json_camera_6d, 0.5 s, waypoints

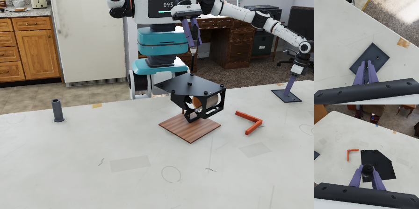R 164 -264 1173, 27 96 -3, -88 23 -43, 30. L 700 -68 1471, -14 82 55, 55 -39 73, 11. Base. Camera 659, 0 -88 -47
{"right": {"position": [0.164, -0.264, 1.173], "rotation": [0.403, -0.137, -0.905, -0.876, 0.229, -0.425], "gripper": 0.030}, "left": {"position": [0.700, -0.068, 1.471], "rotation": [-0.820, -0.410, 0.401, 0.555, -0.393, 0.734], "gripper": 0.011}, "base": [0.000, 0.000, 0.000]}

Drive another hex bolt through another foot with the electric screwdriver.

{"right": {"position": [0.165, -0.260, 1.178], "rotation": [0.403, -0.138, -0.905, -0.876, 0.229, -0.425], "gripper": 0.001}, "left": {"position": [0.700, -0.068, 1.471], "rotation": [-0.820, -0.410, 0.401, 0.555, -0.393, 0.734], "gripper": 0.011}, "base": [0.000, 0.000, 0.000]}
